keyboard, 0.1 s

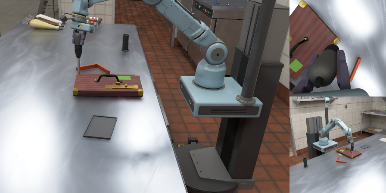R -302 392 1385, -15 94 -32, -91 -1 40, 34. Base. Camera 586, 3 43 90, 100 -7 0

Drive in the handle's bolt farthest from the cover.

> x34
